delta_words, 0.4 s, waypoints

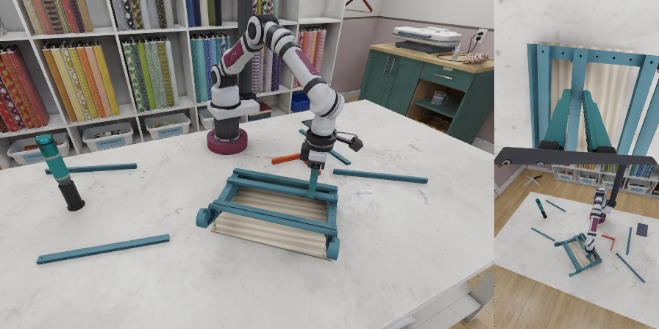R 175 455 549, 1 100 0, -29 0 -96, 18. Camera 564, 0 56 83, 100 0 0

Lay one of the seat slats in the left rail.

R left 1 down 4 near 1 tipaway 0 close 18
